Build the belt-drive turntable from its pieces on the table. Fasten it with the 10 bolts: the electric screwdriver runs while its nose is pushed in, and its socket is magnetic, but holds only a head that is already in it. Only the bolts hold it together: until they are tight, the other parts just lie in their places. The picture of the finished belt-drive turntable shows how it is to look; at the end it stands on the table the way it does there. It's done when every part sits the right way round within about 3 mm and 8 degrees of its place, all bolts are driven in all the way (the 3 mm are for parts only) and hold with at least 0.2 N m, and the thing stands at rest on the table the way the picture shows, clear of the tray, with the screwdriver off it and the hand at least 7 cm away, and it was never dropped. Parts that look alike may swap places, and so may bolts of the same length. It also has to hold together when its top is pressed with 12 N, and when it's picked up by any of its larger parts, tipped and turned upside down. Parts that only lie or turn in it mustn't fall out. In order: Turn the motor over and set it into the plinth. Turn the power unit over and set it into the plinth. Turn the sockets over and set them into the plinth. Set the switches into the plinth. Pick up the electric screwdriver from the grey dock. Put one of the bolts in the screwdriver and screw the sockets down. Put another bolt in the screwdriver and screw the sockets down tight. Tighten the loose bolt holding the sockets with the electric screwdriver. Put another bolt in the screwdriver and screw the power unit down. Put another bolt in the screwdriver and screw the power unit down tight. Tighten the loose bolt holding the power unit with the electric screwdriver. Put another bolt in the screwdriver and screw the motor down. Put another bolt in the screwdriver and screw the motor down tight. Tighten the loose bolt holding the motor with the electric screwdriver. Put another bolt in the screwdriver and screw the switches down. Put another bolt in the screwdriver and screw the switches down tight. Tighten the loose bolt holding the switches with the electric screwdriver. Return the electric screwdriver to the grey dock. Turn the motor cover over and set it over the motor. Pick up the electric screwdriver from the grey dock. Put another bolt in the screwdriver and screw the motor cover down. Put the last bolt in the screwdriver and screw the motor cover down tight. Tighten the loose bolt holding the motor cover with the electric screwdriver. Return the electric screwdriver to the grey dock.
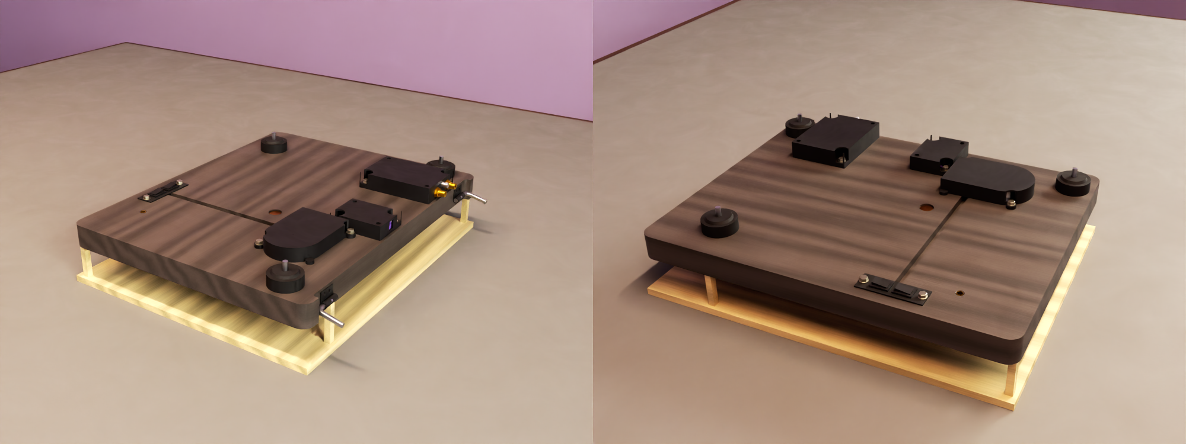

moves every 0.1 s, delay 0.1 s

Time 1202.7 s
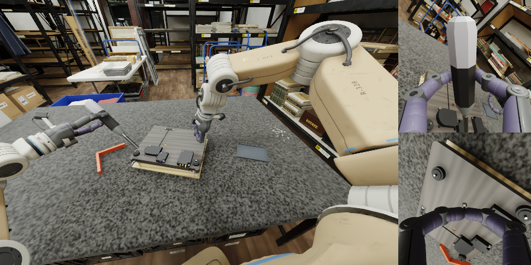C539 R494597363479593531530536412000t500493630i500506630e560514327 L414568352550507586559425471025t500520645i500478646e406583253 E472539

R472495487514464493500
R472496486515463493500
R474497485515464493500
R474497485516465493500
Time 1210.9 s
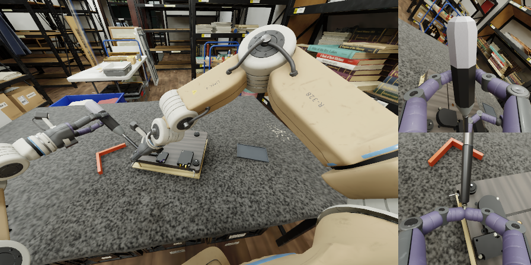C539 R440598339441571538547492588000t500493629i500506630e530516322 L414568352550507586559425471025t500520645i500478646e406583253 E472539

R500498498506506498500
R499498499507507497500
R499498499507508496500i500489494
R500498499508508497500
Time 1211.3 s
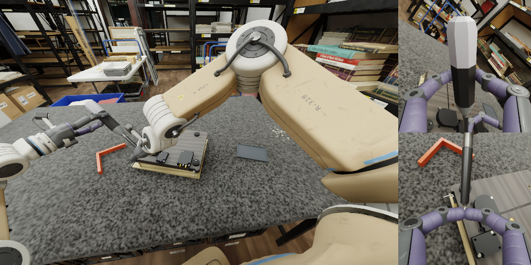C539 R439598340448569550555482582000t500493630i500506630e523515317 L414568352550507586559425471025t500520645i500478646e406583253 E472539

R501498499508508497500
R501498499506507497500e482509489
R500498498504504498500
R501498499501501500500e498508503
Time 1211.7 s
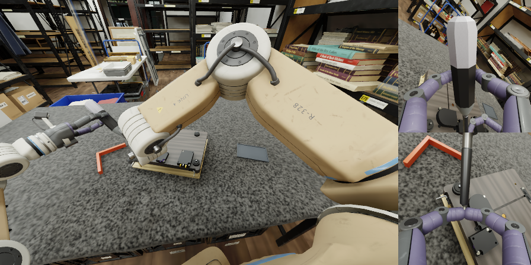C539 R439598340457566561562472574000t500493630i500506630e514516311 L414568352550506586559425471025t500520645i500478646e407583253 E472539

R502498500499499501500
R502499500497497502500
R501498500496495502500
R501498500495495502500
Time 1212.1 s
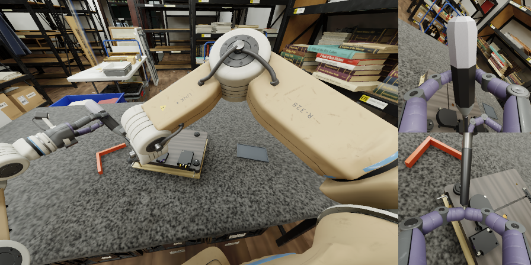C539 R439598340454567559560475576000t500493630i500506630e515517313 L414568352550506586559425471025t500520645i500478646e407583253 E472539

R501498500495495502500
R501498500495495503500
R501498500495495503500
R502498500495495502500
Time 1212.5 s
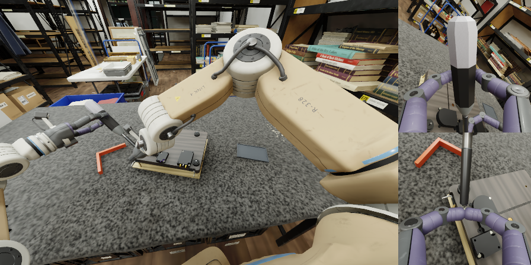C539 R439598340448569550555482582000t500493630i500506630e522517318 L414568352550506586559425471025t500520645i500478646e406583253 E472539

R501498499495495502500
R501498499495494503500
R501498500495494503500
R501498500495495502500
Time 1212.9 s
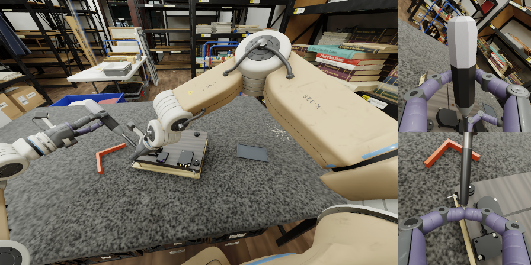C539 R439598340442570540549490587000t500493630i500506630e528518322 L414568352550506586559425471025t500520645i500478646e406583253 E472539

R501498500495495502500
R501498500495495503500
R501498500495495503500
R501498500495495502500i500490494
